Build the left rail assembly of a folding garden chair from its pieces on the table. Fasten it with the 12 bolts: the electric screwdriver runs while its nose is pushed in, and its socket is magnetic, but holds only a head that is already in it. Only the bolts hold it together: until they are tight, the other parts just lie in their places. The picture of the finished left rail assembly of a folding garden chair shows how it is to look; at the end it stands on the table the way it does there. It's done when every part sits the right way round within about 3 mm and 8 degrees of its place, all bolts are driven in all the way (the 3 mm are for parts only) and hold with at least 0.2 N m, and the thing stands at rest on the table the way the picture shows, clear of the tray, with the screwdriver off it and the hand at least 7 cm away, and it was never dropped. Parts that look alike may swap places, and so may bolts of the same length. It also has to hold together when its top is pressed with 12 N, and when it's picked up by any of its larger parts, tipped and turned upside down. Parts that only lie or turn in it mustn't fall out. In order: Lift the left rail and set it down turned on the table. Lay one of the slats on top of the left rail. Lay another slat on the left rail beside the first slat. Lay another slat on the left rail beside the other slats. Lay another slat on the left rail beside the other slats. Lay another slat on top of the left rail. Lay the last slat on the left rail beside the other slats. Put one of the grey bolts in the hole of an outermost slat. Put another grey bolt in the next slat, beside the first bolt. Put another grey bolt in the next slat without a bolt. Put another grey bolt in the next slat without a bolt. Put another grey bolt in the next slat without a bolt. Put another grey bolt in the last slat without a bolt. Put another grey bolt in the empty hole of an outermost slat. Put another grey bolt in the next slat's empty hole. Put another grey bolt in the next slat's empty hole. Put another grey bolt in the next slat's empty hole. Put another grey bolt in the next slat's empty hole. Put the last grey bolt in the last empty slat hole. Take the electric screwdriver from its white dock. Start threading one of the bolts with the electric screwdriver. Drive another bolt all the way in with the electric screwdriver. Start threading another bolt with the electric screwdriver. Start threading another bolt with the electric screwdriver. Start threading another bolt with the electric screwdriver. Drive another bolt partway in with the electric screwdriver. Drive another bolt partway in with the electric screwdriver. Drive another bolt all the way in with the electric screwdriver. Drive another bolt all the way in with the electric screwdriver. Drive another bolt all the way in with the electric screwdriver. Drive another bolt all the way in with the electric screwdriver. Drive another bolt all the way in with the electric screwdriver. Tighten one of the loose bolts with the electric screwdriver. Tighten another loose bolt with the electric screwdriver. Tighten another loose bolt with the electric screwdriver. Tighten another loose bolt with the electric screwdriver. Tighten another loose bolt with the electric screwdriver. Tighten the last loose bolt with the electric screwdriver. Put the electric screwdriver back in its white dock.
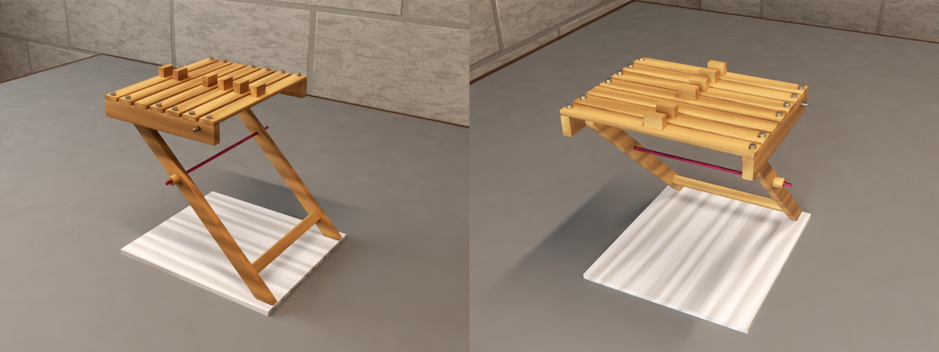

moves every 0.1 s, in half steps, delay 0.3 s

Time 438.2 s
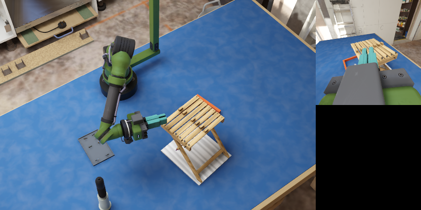C554 R512837477595501531531491405006e474787518

hold
hold
hold
hold
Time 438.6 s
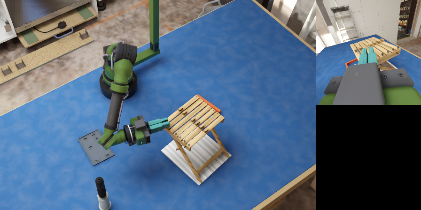C554 R514842476595498531531499405006e476791514

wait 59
R499504498
R499506498
R500506500
R500504500
R500504500
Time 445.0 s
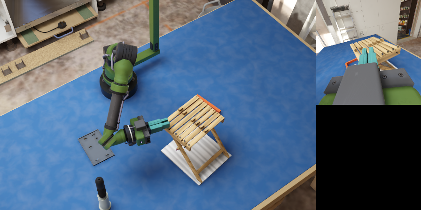C554 R514842476595498532531498405006e476791514

R500504500
hold
R500502500
R500502500
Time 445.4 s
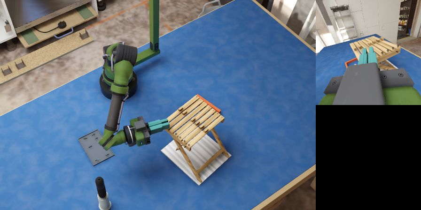C554 R514843476595498531531498405006e476792513

hold
hold
R500502500
hold
hold
